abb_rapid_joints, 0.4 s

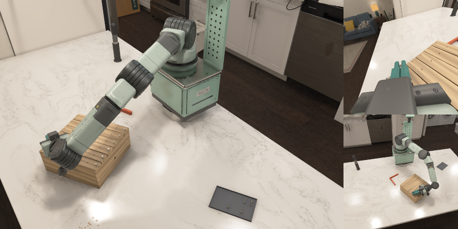R joints -31 88 -36 46 -26 80 124, 603 -41 123, -3 -93 -37, -100 4 -3, 6. Camera 762 914 913, -48 -62 -62, -79 61 0
MoveAbsJ [-30.9,87.8,-35.7,46.3,-26.4,79.9,124.2], vmax, fine, tool0;
g_MoveTo 6.1;

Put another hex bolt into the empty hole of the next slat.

MoveAbsJ [-30.7,88.4,-35.7,45.7,-26.4,80.0,124.3], vmax, fine, tool0;
g_MoveTo 0.0;
